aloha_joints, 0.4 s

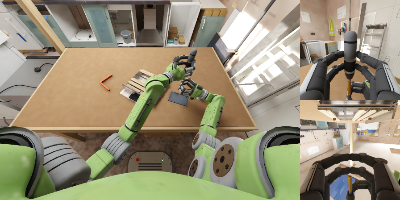R joints 31 -7 47 49 131 -112 -144, 566 -203 925, 50 86 9, -87 50 -1, 0, tips 18 -6 129, 18 5 129, -18 6 130, -18 -6 130. L joints -35 -19 70 70 35 -38 79, 558 -208 1102, 66 -75 1, -75 -66 0, 22, tips 18 20 145, 18 -19 145, -18 -19 146, -18 20 146. Torso joints 628. Base. Head 0 58. Camera 102 -2 1460, 53 0 -85, 0 -100 0
[-0.611, -0.330, 1.215, 1.225, 0.604, -0.666, 1.370, 0.18, 0.018, 0.020, 0.145, 0.018, -0.019, 0.145, -0.018, -0.019, 0.146, -0.018, 0.020, 0.146, 0.549, -0.119, 0.828, 0.856, 2.294, -1.949, -2.518, 0.00, 0.018, -0.006, 0.129, 0.018, 0.005, 0.129, -0.018, 0.006, 0.130, -0.018, -0.006, 0.130, 0.628, 0.000, 0.000, 0.000, 0.000, 1.011]

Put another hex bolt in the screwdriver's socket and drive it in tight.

[-0.609, -0.339, 1.188, 1.231, 0.620, -0.635, 1.334, 0.06, 0.019, -0.010, 0.130, 0.019, 0.024, 0.118, -0.017, 0.024, 0.119, -0.017, -0.023, 0.120, 0.549, -0.120, 0.828, 0.856, 2.294, -1.949, -2.518, 0.00, 0.018, 0.001, 0.125, 0.018, -0.005, 0.123, -0.018, -0.004, 0.123, -0.018, 0.004, 0.123, 0.628, 0.000, 0.000, 0.000, 0.000, 1.011]
